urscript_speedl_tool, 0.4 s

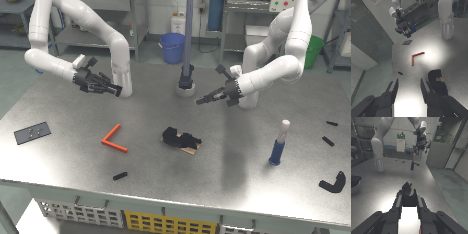R -255 707 1035, 93 34 -15, -12 -11 -99, 28. L 102 674 913, -86 49 14, 37 42 83, 46. Camera 978, 0 64 77, 100 0 0

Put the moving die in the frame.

speedl(in_tool([0.135, 0.068, 0.150, -0.03, 0.57, 0.19]), a=5) # right
rq_move(255) # right
speedl(in_tool([0.082, -0.006, 0.095, 0.19, 0.49, -0.52]), a=5) # left
rq_move(116) # left
